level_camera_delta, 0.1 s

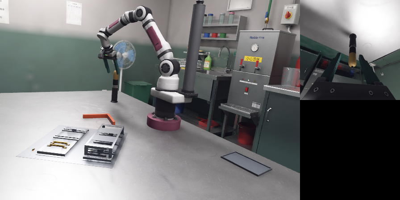R -216 169 1448, 21 88 43, -90 1 43, 58. Camera 376, 2 22 98, 100 -10 0

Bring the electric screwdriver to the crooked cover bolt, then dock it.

R498509524502501500500
